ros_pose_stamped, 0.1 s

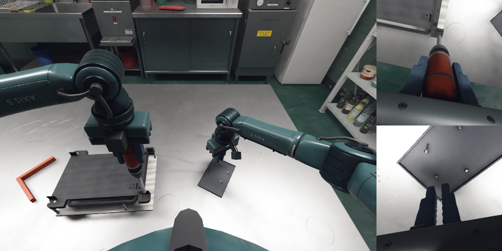R 532 -120 798, 3 1 -100, -52 85 0, 9. L 361 132 1039, 0 0 -100, 3 -100 0, 34. Base. Head 0 44. Camera 112 0 1382, 72 0 -69, 0 -100 0
right_pose: {position: {x: 0.5324, y: -0.1202, z: 0.7976}, orientation: {x: -0.270, y: 0.963, z: 0.003, w: 0.016}}
right_gripper: {position: 0.0092}
left_pose: {position: {x: 0.3614, y: 0.1318, z: 1.0387}, orientation: {x: -1.000, y: -0.014, z: -0.002, w: 0.000}}
left_gripper: {position: 0.0341}
base: {forward: 0.0000, left: 0.0000, turn_left: 0.000}
head: {pan: 0.001, tilt: 0.767}

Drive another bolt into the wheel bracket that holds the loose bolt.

right_pose: {position: {x: 0.5321, y: -0.1207, z: 0.7971}, orientation: {x: -0.270, y: 0.963, z: 0.004, w: 0.016}}
right_gripper: {position: 0.0096}
left_pose: {position: {x: 0.3614, y: 0.1318, z: 1.0392}, orientation: {x: -1.000, y: -0.014, z: -0.002, w: 0.001}}
left_gripper: {position: 0.0241}
base: {forward: 0.0000, left: 0.0002, turn_left: 0.000}
